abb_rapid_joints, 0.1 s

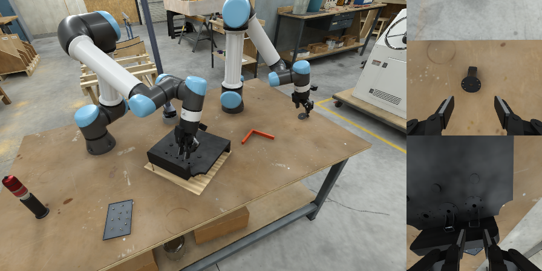R joints 34 16 100 111 108 105, 486 -68 162, 10 -31 -95, 95 33 0, 31. L joints -54 1 141 159 102 34, 374 698 82, 0 34 -94, 100 -1 0, 68. Camera 1076 -218 724, -72 29 -63, 41 91 -5
T_ROB_R: MoveAbsJ [33.6,16.3,99.9,111.1,108.4,105.4], vmax, fine, tool0;
T_ROB_R: g_MoveTo 31.1;
T_ROB_L: MoveAbsJ [-53.6,0.9,141.1,158.8,101.8,34.4], vmax, fine, tool0;
T_ROB_L: g_MoveTo 68.5;

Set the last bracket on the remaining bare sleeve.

T_ROB_L: MoveAbsJ [-54.4,1.6,141.7,160.4,101.2,32.4], vmax, fine, tool0;
